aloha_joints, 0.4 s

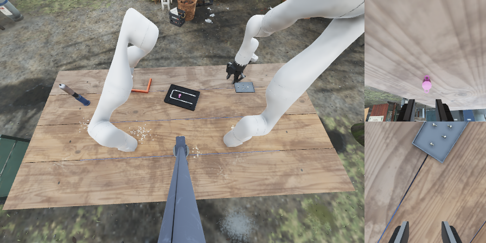R joints 1 17 4 114 -2 49 -55, 420 -344 171, 0 0 -100, -86 -50 0, 42. L joints 39 55 46 119 84 9 23, 556 477 67, 36 64 -68, -88 48 -1, 27. Camera -104 -3 800, 36 -2 -93, -5 -100 0
[0.675, 0.957, 0.805, 2.079, 1.471, 0.152, 0.393, 0.31, 0.018, 0.299, 0.077, 1.997, -0.031, 0.847, -0.968, 0.49]

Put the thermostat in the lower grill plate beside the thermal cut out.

[0.686, 1.002, 0.840, 2.078, 1.634, 0.107, 0.212, 0.31, 0.018, 0.298, 0.077, 1.997, -0.030, 0.847, -0.968, 0.49]
